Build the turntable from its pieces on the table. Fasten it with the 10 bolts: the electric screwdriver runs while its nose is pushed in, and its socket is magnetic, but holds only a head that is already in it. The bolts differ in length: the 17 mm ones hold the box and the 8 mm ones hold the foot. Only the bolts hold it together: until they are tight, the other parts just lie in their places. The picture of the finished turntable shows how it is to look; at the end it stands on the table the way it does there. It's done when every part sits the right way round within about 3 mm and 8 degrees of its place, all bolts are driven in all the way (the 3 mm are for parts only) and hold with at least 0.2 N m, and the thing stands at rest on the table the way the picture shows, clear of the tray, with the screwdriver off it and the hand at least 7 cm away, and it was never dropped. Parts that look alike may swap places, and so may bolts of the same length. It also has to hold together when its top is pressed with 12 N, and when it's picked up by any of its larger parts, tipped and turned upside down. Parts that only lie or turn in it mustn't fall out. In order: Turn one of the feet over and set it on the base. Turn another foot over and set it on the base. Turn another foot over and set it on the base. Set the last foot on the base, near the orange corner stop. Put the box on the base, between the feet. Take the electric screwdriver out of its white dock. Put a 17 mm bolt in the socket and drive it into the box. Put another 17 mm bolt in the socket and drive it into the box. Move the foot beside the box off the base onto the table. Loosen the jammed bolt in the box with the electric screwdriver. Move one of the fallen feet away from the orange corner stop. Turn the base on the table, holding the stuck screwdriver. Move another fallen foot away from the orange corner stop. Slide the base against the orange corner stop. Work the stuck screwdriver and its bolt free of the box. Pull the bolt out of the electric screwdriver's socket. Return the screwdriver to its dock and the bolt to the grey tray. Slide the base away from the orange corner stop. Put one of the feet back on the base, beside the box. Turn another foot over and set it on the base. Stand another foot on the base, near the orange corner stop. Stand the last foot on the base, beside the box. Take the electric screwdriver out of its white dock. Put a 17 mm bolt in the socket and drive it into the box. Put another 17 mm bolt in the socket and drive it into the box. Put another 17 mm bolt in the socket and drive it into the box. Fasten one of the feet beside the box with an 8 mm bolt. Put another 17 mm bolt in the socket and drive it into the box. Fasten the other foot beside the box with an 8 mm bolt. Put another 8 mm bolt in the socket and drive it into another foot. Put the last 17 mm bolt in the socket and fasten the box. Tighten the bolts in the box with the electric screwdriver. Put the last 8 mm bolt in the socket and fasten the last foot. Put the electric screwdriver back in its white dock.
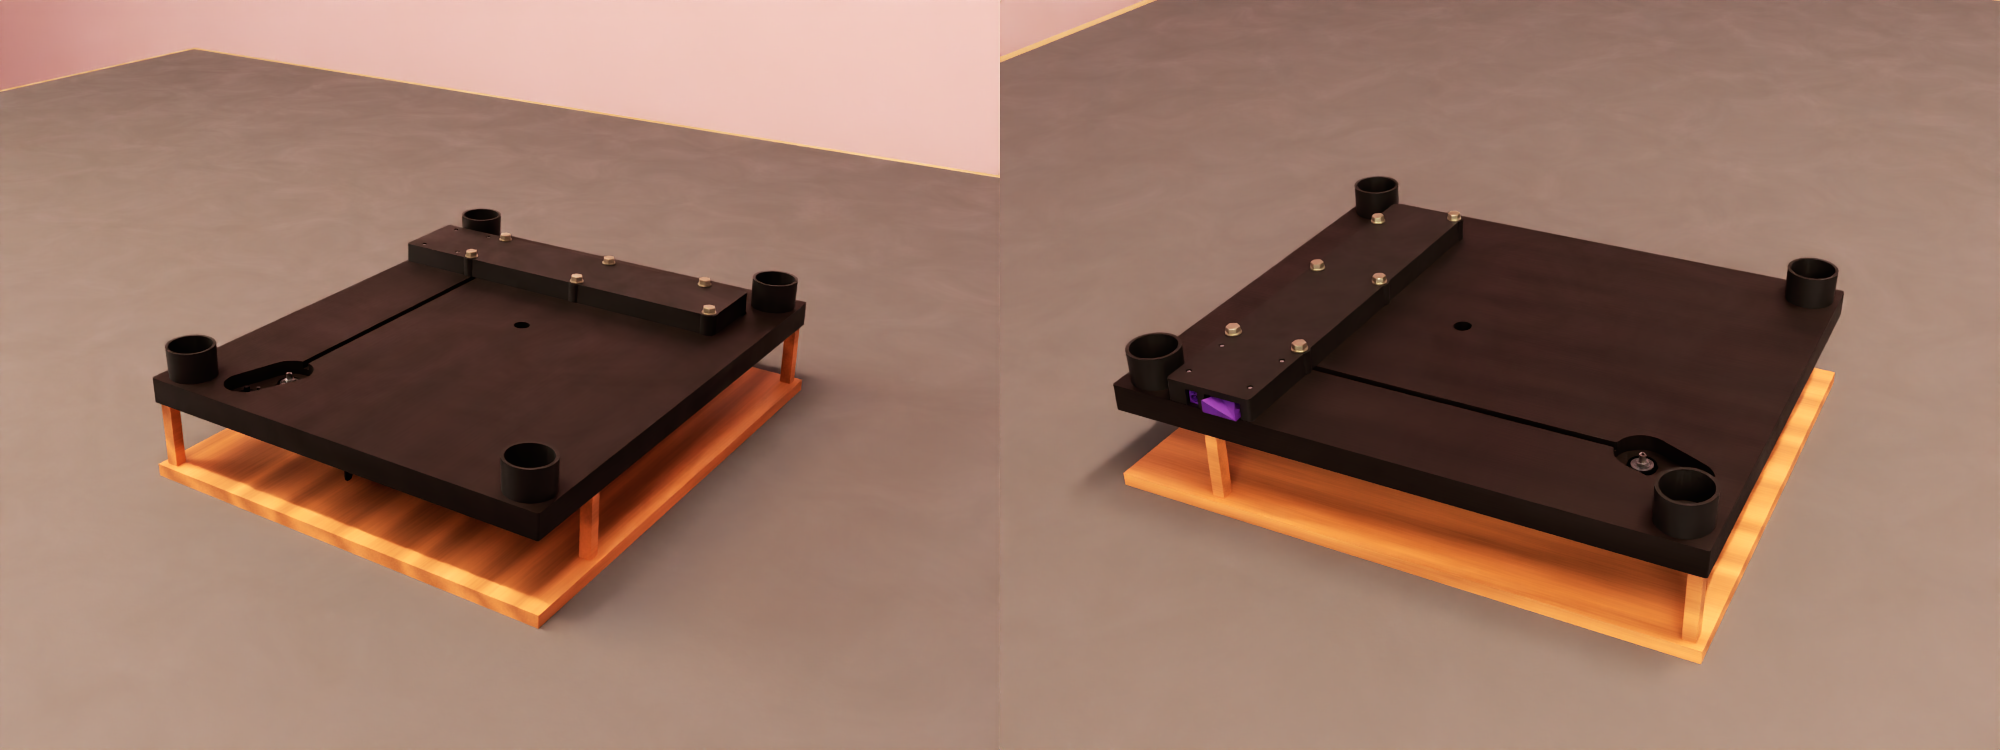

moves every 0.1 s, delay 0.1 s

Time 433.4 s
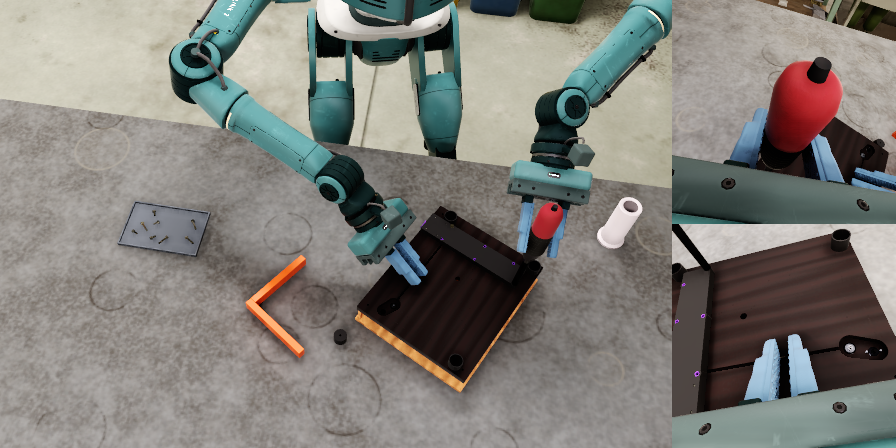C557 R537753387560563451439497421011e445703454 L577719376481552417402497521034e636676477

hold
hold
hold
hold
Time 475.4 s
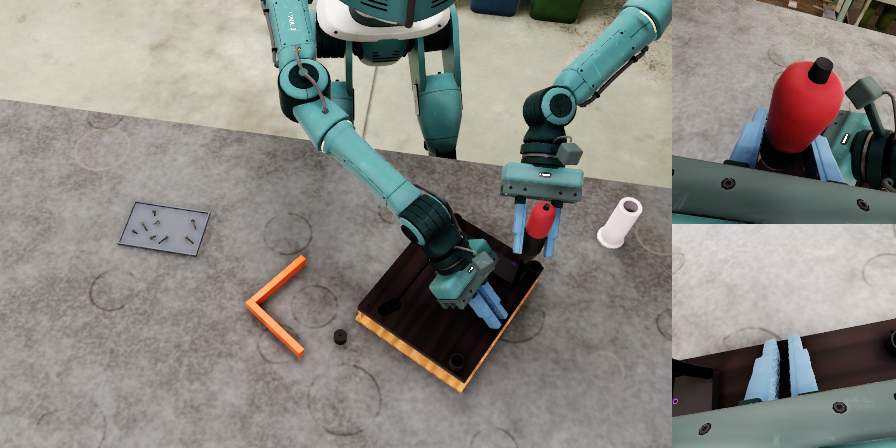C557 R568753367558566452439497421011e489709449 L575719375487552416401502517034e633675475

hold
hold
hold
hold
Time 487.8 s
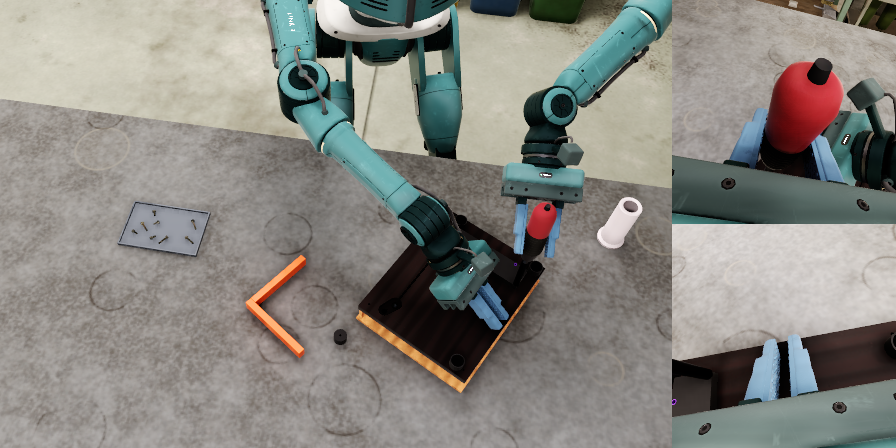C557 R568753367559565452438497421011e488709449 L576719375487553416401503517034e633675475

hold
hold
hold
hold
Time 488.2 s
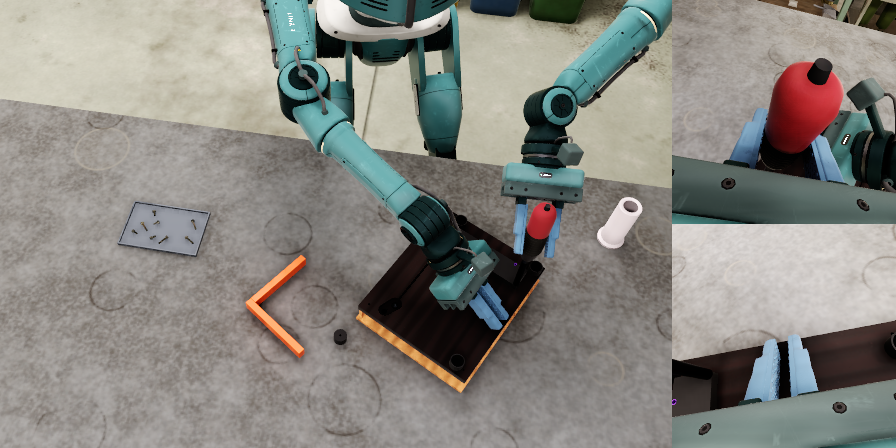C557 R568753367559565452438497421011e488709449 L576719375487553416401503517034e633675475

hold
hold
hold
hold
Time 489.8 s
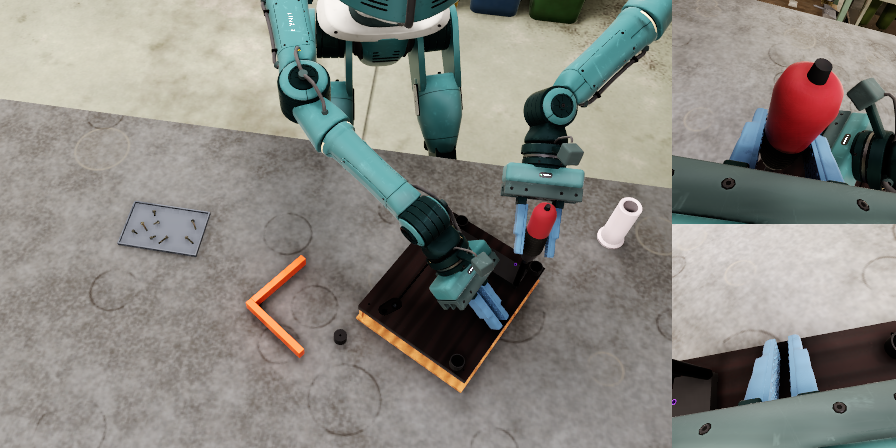C557 R568753367559565452438497421011e488709449 L576719375487553416401502517034e633675475

hold
hold
hold
hold
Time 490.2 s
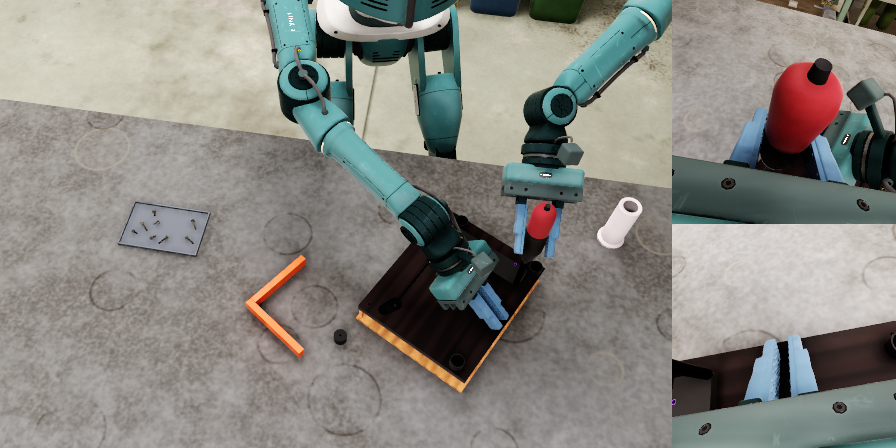C557 R568753367559565452438497421011e488709449 L576719375487553416401503517034e633675475

hold
hold
hold
hold
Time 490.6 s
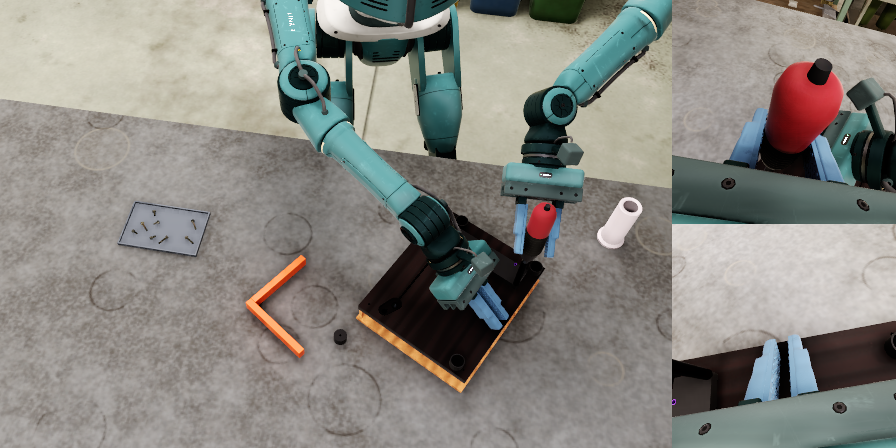C557 R568753367559565452438497421011e488709449 L576719375487553416401503517034e633675475

hold
hold
hold
hold
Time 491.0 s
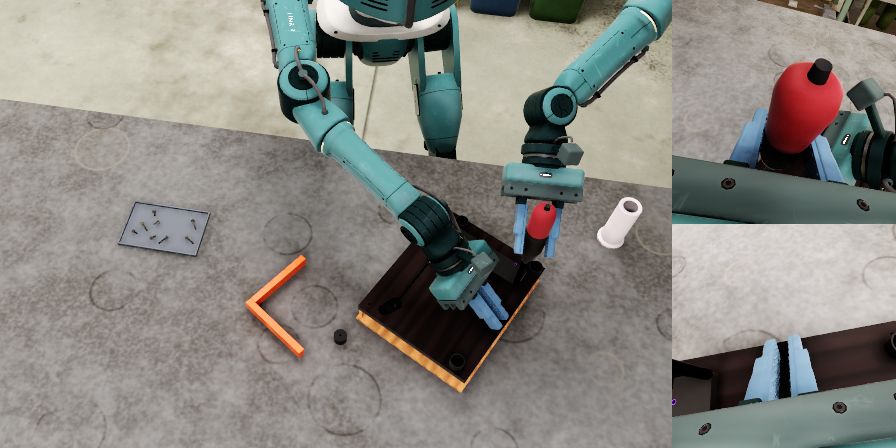C557 R568753367559565452438497421011e488709449 L576719375487553416401502517034e633675475

hold
hold
hold
hold
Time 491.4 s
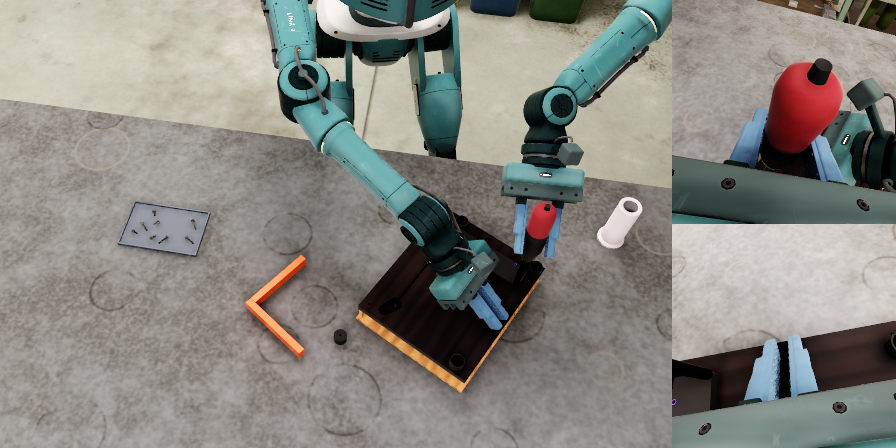C557 R568753367559565452438497421011e488709449 L576719375487553416401503517034e633675475

hold
hold
hold
hold
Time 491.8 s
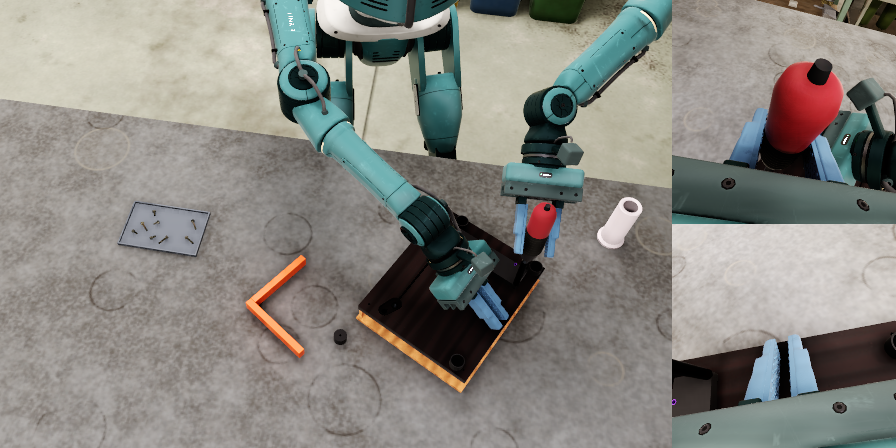C557 R568753367559565452438497421011e488709449 L576719375487553416401503517034e633675475

hold
hold
hold
hold
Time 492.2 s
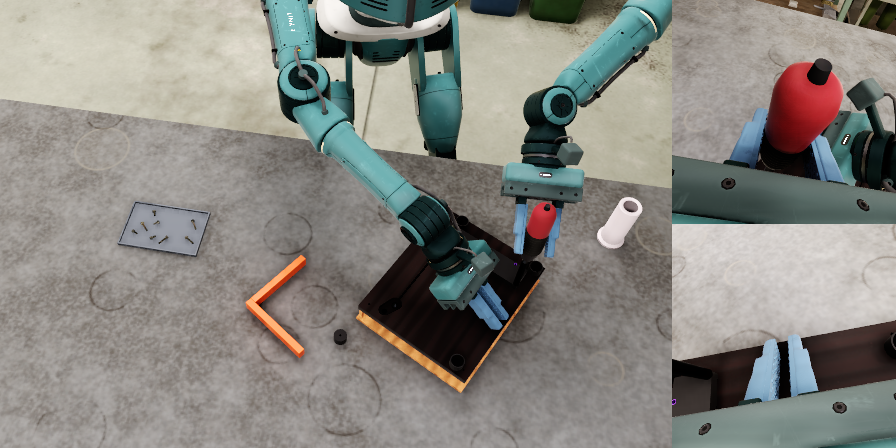C557 R568753367559565452438497421011e488709449 L576719375487553416401503517034e633675475

hold
hold
hold
hold
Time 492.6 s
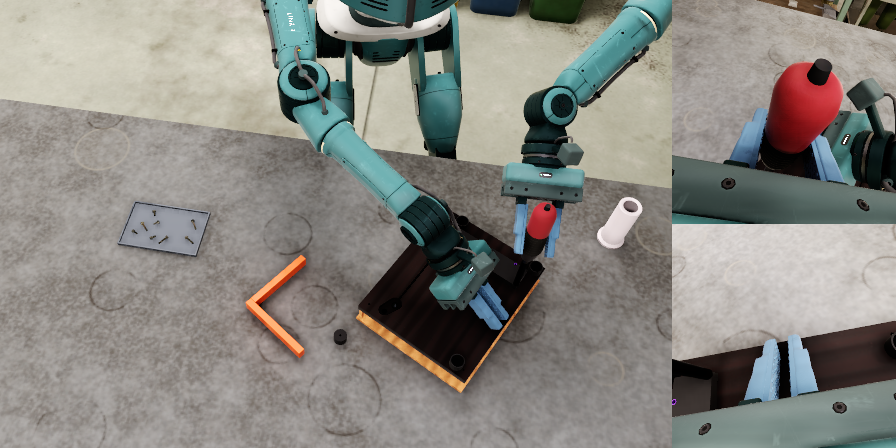C557 R568753367559565452438497421011e488709449 L576719375487553416401503517034e633675475

hold
hold
hold
hold
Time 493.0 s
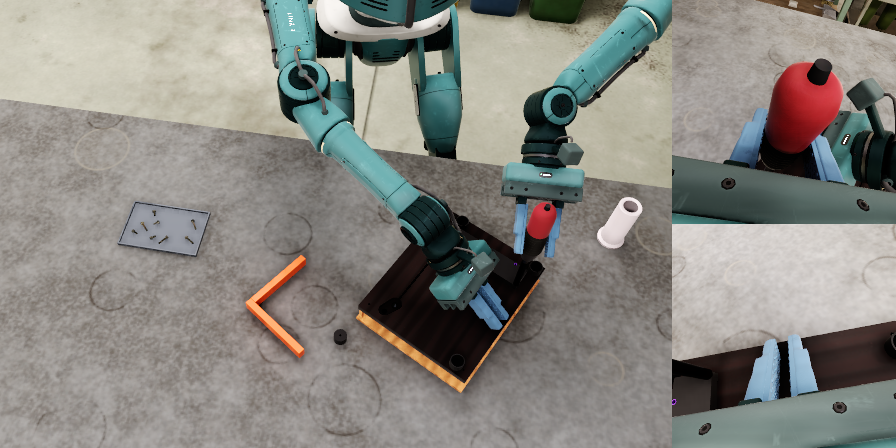C557 R568753367559565452438497421011e488709449 L576719375487552416401503517034e633675475

hold
hold
hold
hold
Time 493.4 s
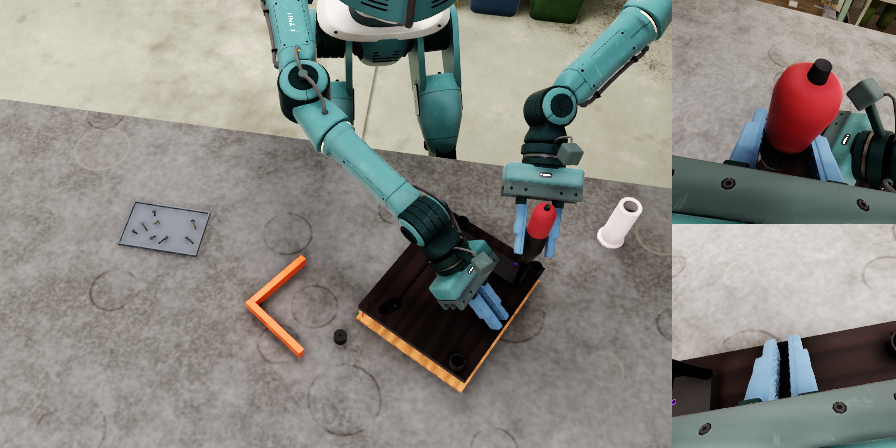C557 R568753367559565452438497421011e488709449 L576719375487553416401503517034e633675475

hold
hold
hold
hold
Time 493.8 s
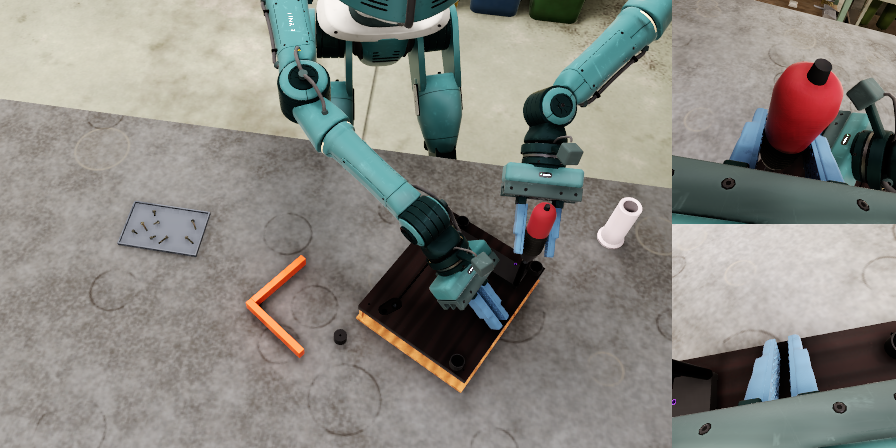C557 R568753367559565452438497421011e488709449 L576719375487553416401503517034e633675475

hold
hold
hold
hold
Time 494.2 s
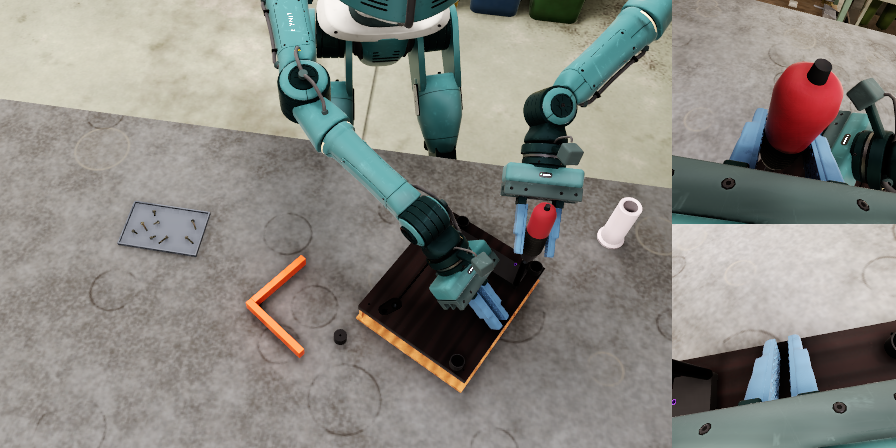C557 R568753367559565452438497421011e488709449 L576719375487553416401503517034e633675475

hold
hold
hold
hold
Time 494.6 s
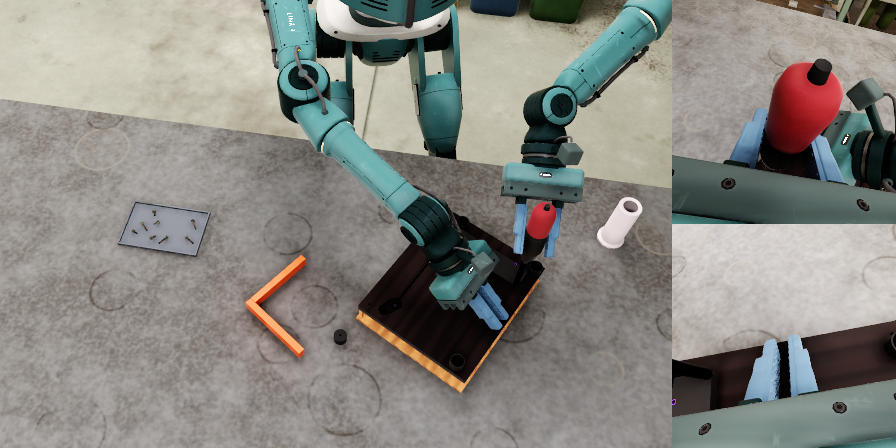C557 R568753367559565452438497421011e488709449 L576719375487553416401503517034e633675475

hold
hold
hold
hold
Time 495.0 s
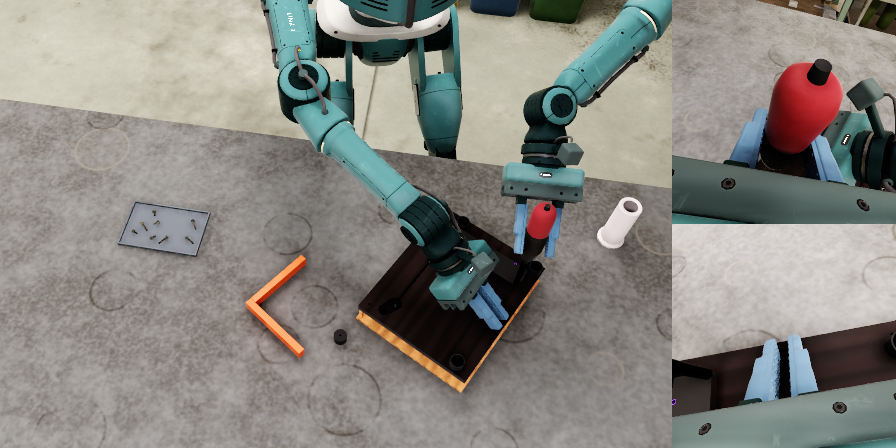C557 R568753367559565452438497421011e488709449 L576719375487553416401503517034e633675475

hold
hold
L499496500
hold
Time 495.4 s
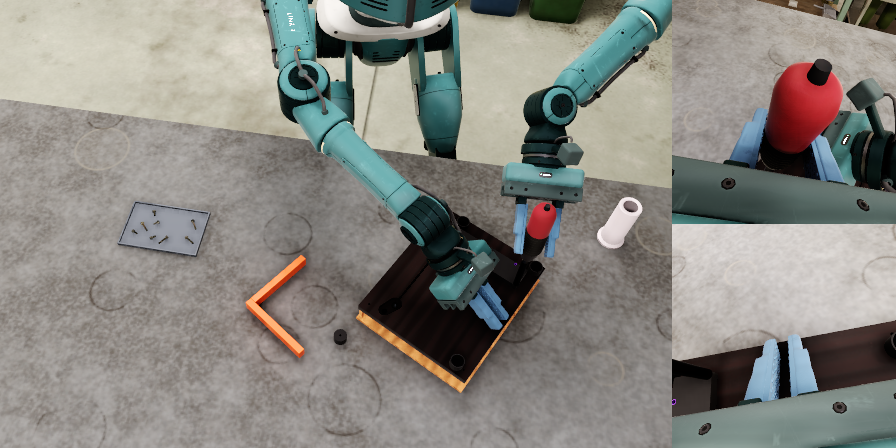C557 R568753367559565452438497421011e488709449 L576719375487552416401503517034e633675475

hold
hold
hold
hold
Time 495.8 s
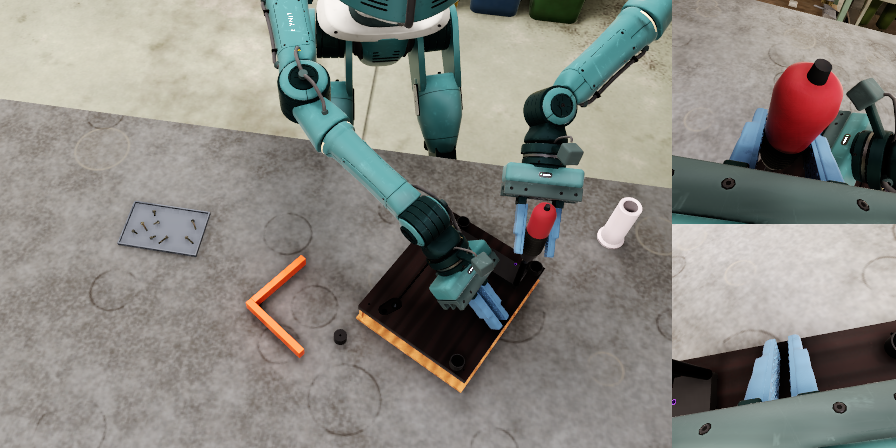C557 R568753367559565452438497421011e488709449 L576719375487553416401503517034e633675475

hold
hold
hold
hold
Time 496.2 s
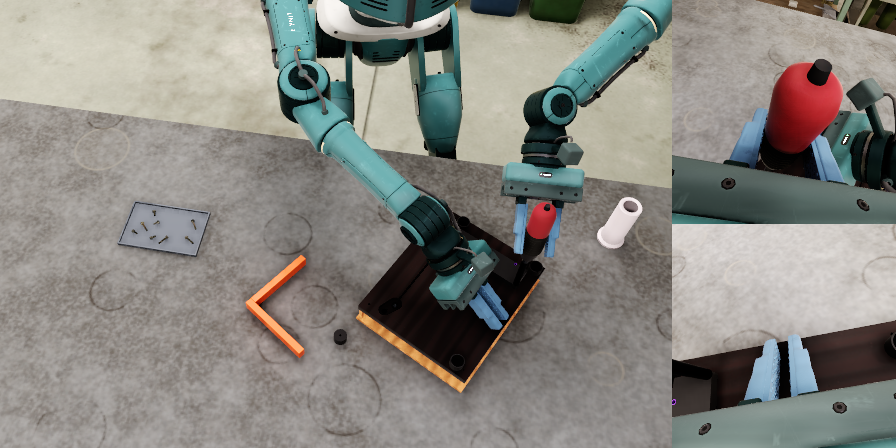C557 R568753367559565452438497421011e488709449 L576719375487553416401503517034e633675475

hold
hold
hold
hold
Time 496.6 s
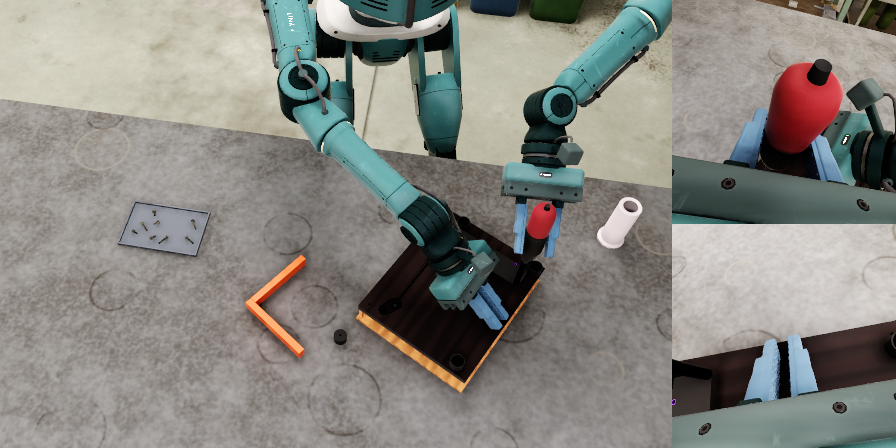C557 R568753367559565452438497421011e488709449 L576719375487553416401503517034e633675475

hold
hold
hold
hold
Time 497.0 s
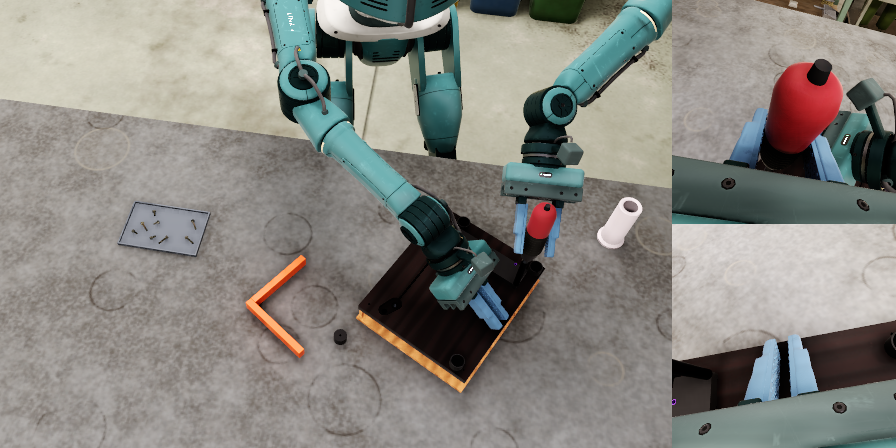C557 R568753367559565452438497421011e488709449 L576719375487553416401502517034e633675475

hold
hold
hold
hold
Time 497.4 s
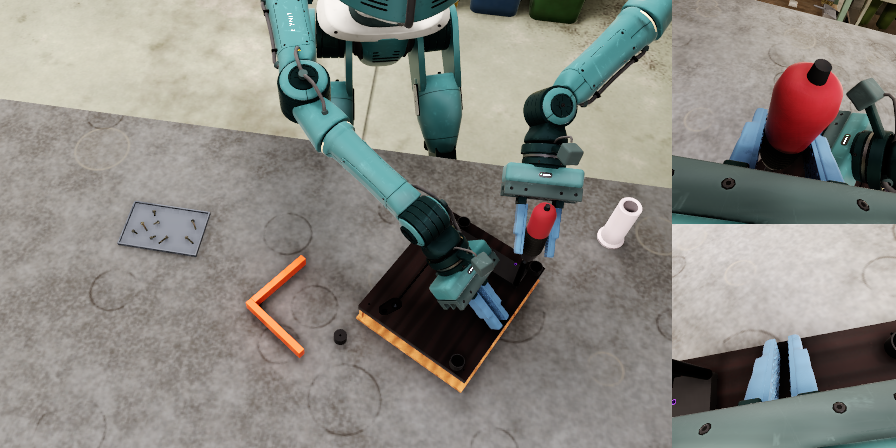C557 R568753367559565452438497421011e488709449 L576719375487553416401503517034e633675475

hold
hold
hold
hold
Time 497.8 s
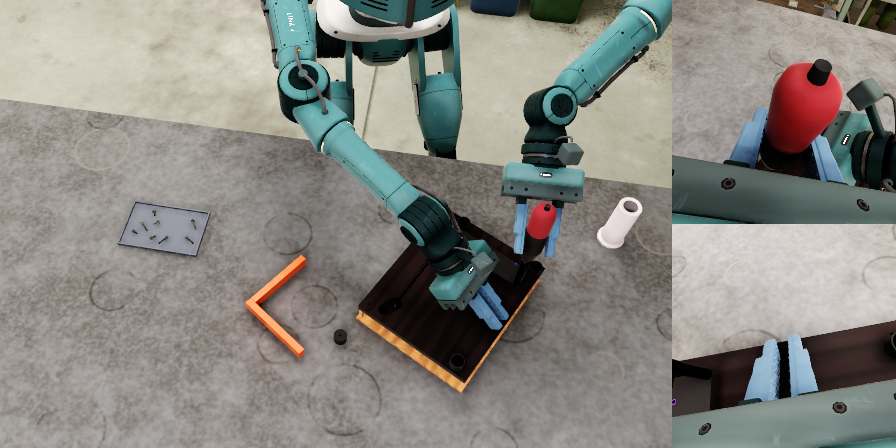C557 R568753367559565452438497421011e488709449 L576719375487553416401503517034e633675475

hold
hold
hold
hold
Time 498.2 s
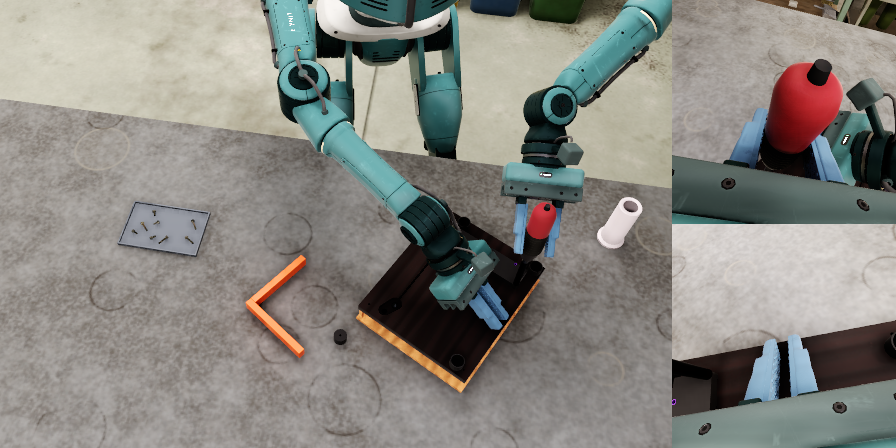C557 R568753367559565452438497421011e488709449 L576719375487553416401503517034e633675475

hold
hold
hold
hold
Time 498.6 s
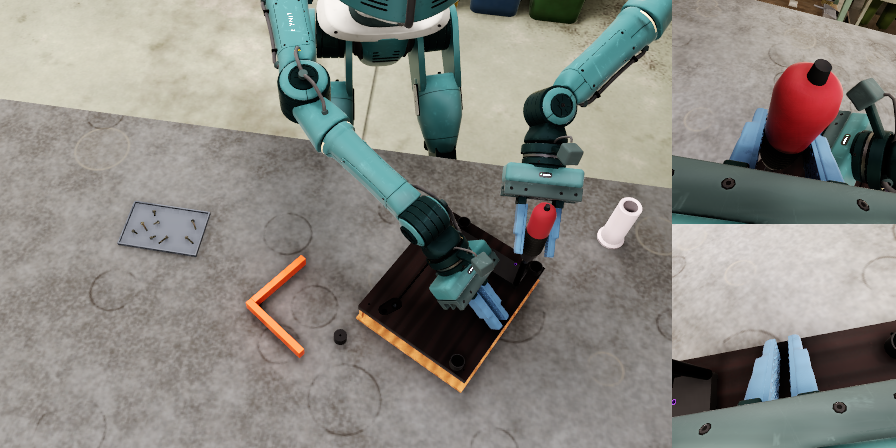C557 R568753367559565452438497421011e488709449 L576719375487553416401503517034e633675475

hold
hold
hold
hold
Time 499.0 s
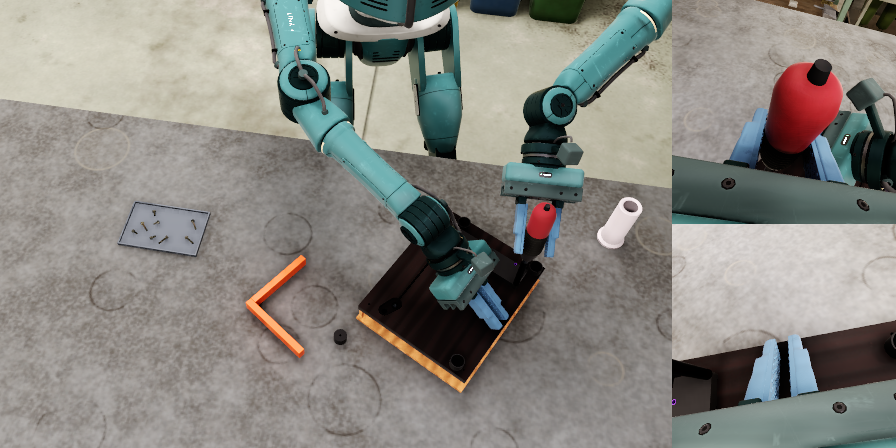C557 R568753367559565452438497421011e488709449 L576719375487553416401503517034e633675475

hold
hold
hold
hold
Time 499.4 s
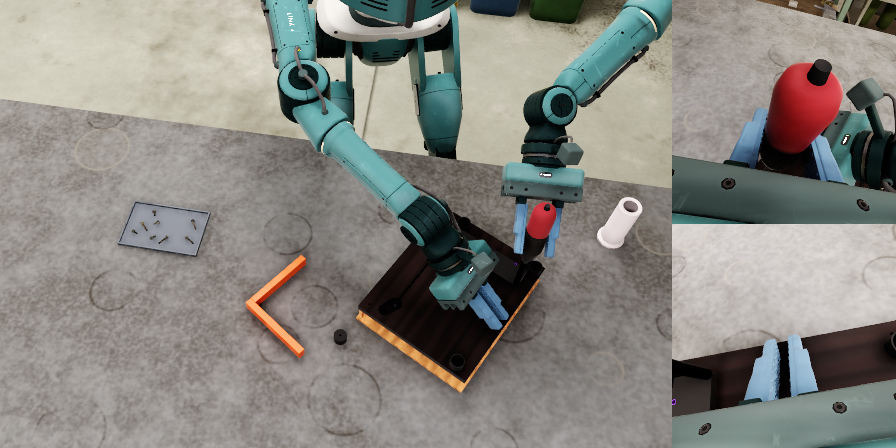C557 R568753367559565452438497421011e488709449 L576719375487553416401503517034e633675475

hold
hold
hold
hold
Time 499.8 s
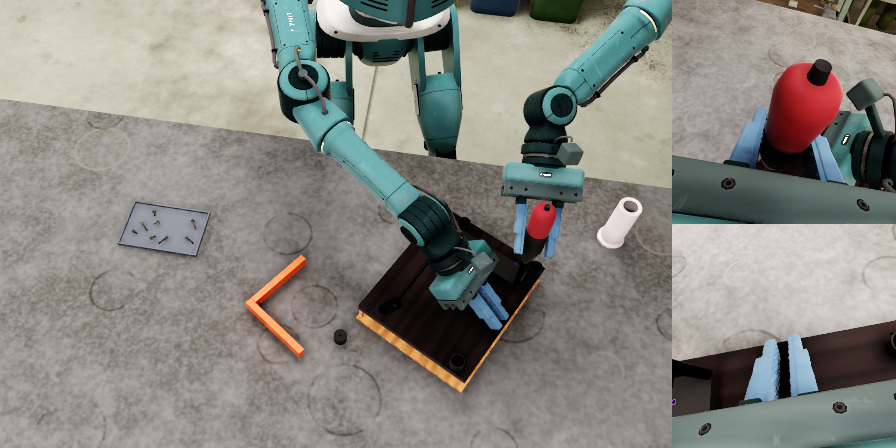C557 R568753367559565452438497421011e488709449 L576719375487553416401503517034e633675475

hold
hold
hold
hold
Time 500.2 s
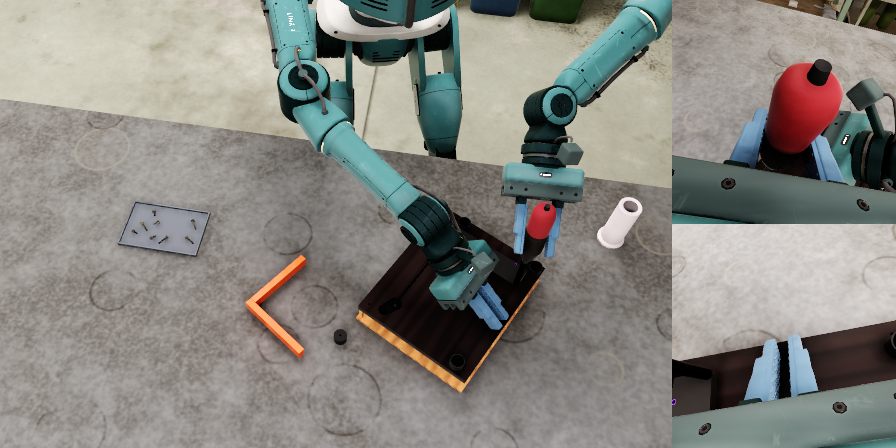C557 R568753367559565452438497421011e488709449 L576719375487553416401503517034e633675475

hold
hold
hold
hold
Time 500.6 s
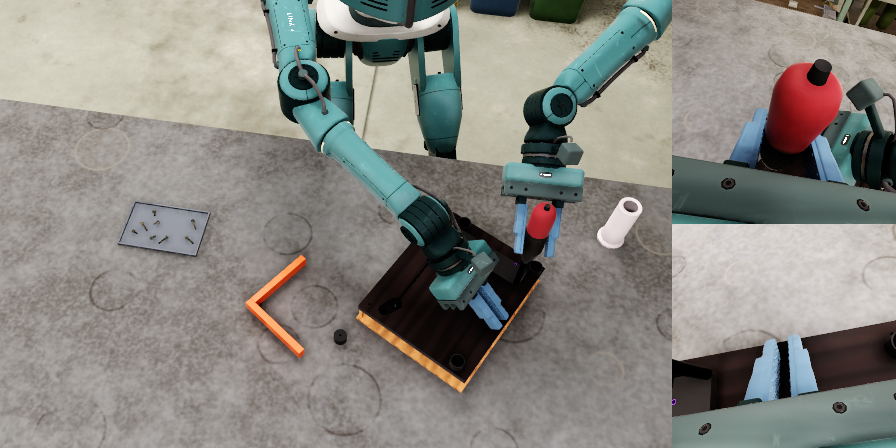C557 R568753367559565452438497421011e488709449 L576719375487552416401503517034e633675475

hold
hold
hold
hold
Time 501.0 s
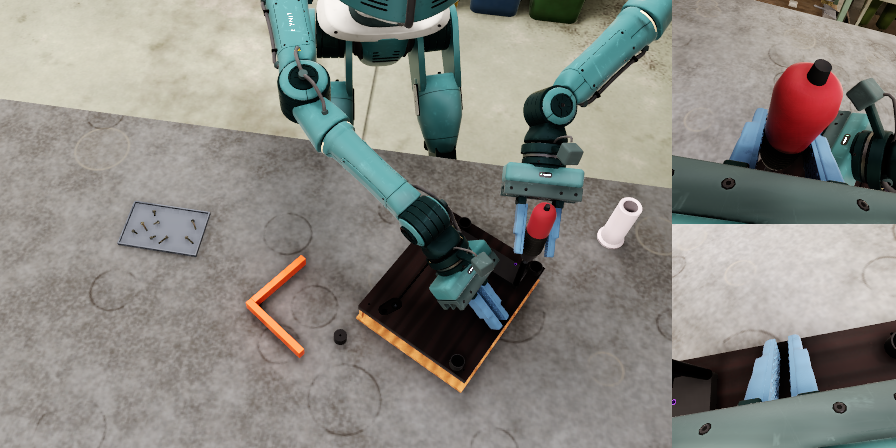C557 R568753367559565452438497421011e488709449 L576719375487552416401503517034e633675475

hold
hold
hold
hold
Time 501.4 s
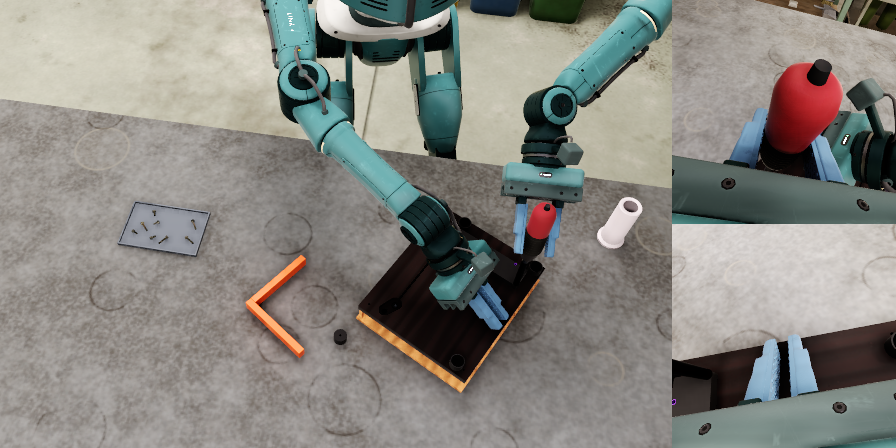C557 R568753367559565452438497421011e488709449 L576719375487553416401503517034e633675475

hold
hold
hold
hold
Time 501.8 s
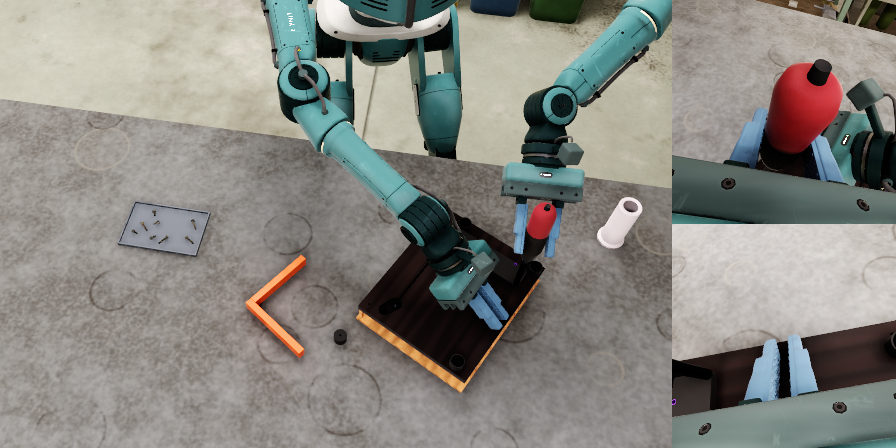C557 R568753367559565452438497421011e488709449 L576719375487553416401503517034e633675475

hold
hold
hold
hold
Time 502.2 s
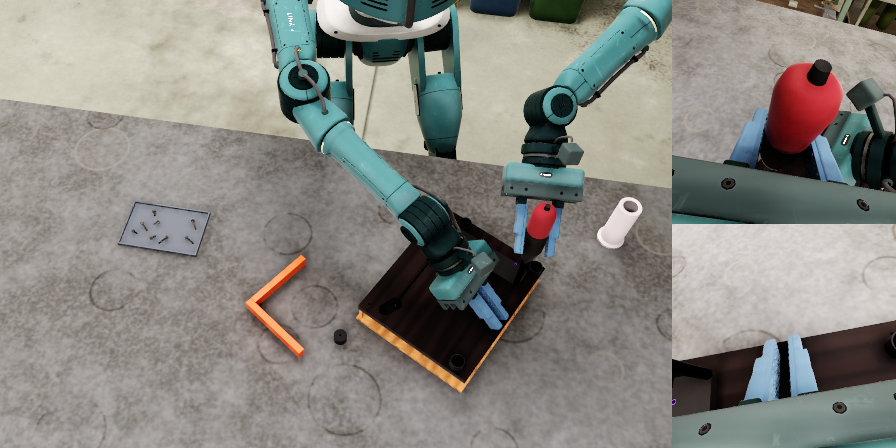C557 R568753367559565452438497421011e488709449 L576719375487553416401503517034e633675475

hold
hold
hold
hold
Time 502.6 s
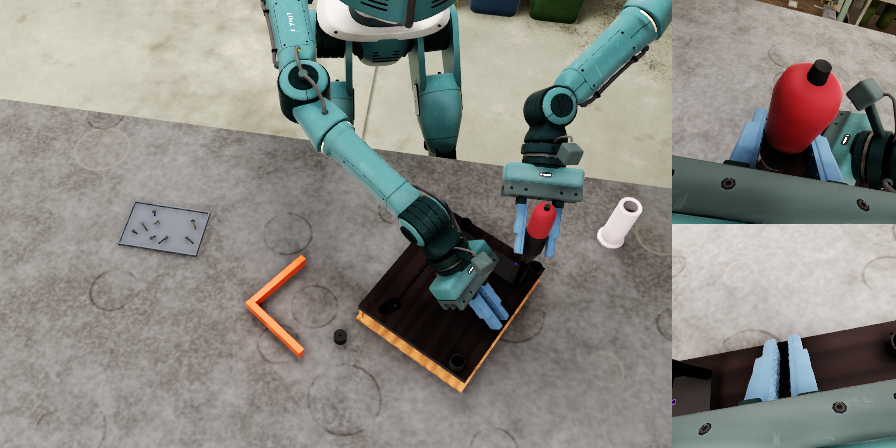C557 R568753367559565452438497421011e488709449 L576719375487553416401503517034e633675475

hold
hold
hold
hold
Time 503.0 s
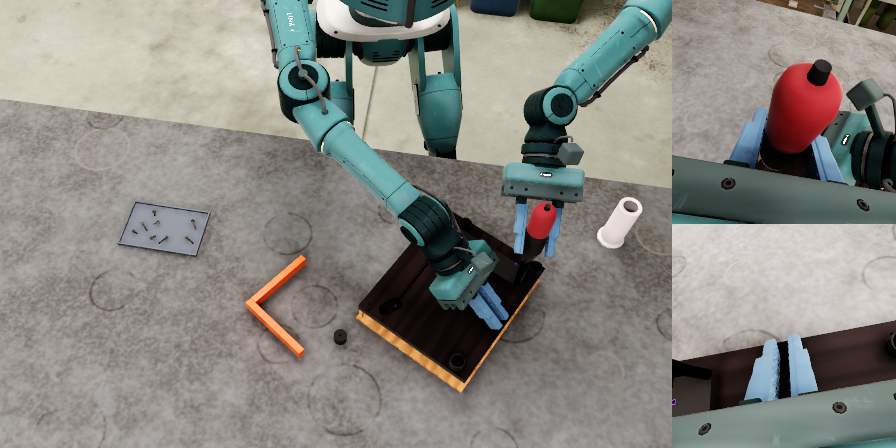C557 R568753367559565452438497421011e489709449 L576719375487553416401503517034e633675475

hold
hold
hold
hold
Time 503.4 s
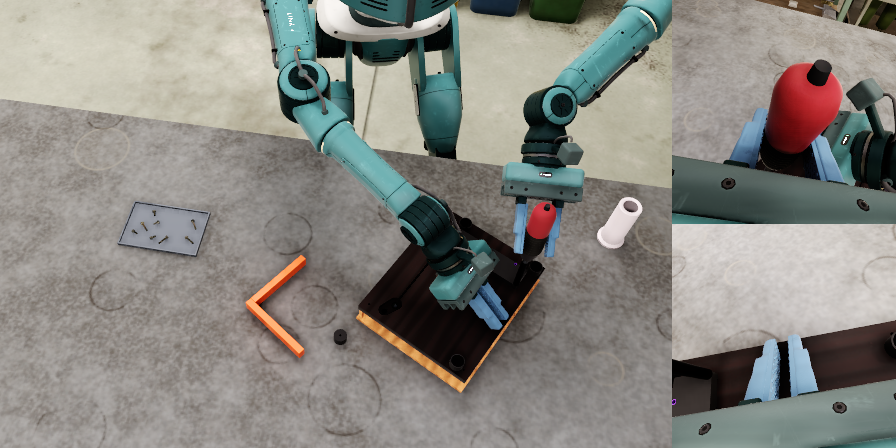C557 R568753367559565452438497421011e488709449 L576719375487553416401503517034e633675475

hold
hold
hold
hold
